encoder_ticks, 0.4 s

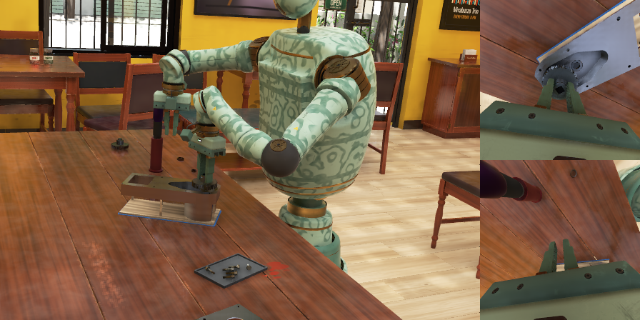R joints 79 51 -73 125 122 -121 48, 404 -203 931, 0 0 -100, -90 43 0, 13. L joints 63 27 -66 116 116 -139 -35, 399 93 878, -1 0 -100, 25 -97 0, 25. Torso joints 294. Base. Camera 1018 1610 1423, -41 -87 -29, -91 41 8
2950,2624,1212,3468,3433,671,2599,13,2761,2355,1299,3371,3371,471,1654,25,294,0,0,2048

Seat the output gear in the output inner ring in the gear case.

2949,2624,1212,3468,3433,671,2599,13,2742,2354,1304,3366,3346,476,1639,1,294,0,0,2048
